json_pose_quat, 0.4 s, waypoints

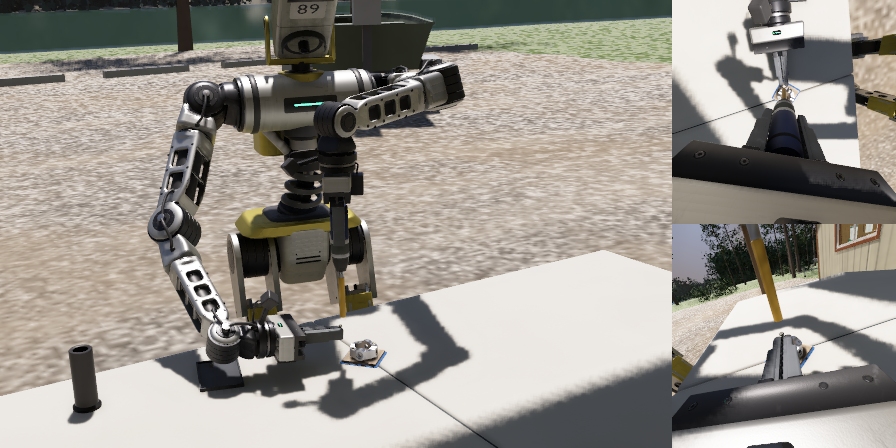R 476 -70 820, 0 100 -7, 100 0 0, 2. L 477 -56 1007, 0 0 -100, -94 34 0, 33. Base. Camera 1839 -477 1435, -92 28 -27, 30 95 -3
{"right": {"position": [0.476, -0.070, 0.820], "rotation": [0.481, -0.517, -0.519, -0.481], "gripper": 0.002}, "left": {"position": [0.477, -0.056, 1.007], "rotation": [0.001, -0.573, 0.820, 0.002], "gripper": 0.033}, "base": [0.000, 0.000, 0.000]}

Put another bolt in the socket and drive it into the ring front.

{"right": {"gripper": 0.000}, "left": {"position": [0.476, -0.061, 0.996], "gripper": 0.000}}
